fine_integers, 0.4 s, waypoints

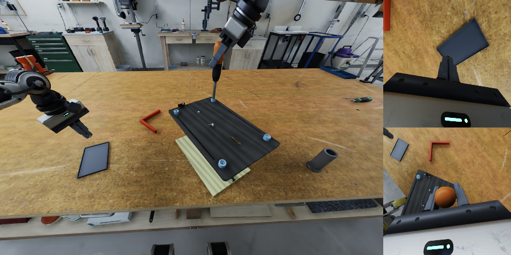R 581 -96 322, 22 44 -87, 90 -43 0, 34. L 479 382 100, 7 -14 -99, -85 50 -13, 2. Base. Head -2 42. Camera 123 -3 442, 74 -3 -67, -3 -100 0
58118,-9630,32176,-23721,-14906,-6298,3399,47885,38230,9951,15445,-27222,2423,171,0,0,0,-341,7340

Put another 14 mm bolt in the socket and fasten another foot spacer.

58236,-9644,31665,-23756,-14918,-6206,2456,47433,33294,18460,17529,-24695,6187,13,-6,0,0,-354,7340
